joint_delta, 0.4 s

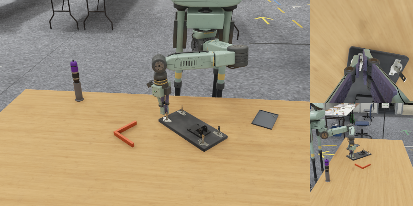R joints -28 100 90 112 -98 -91 -139, 634 -196 55, 2 9 -100, -82 56 3, 5. Torso joints 596. Base. Camera 1839 -107 788, -86 -9 -50, -10 99 -1

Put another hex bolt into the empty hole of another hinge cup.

R499491510501512506501495 B500500500
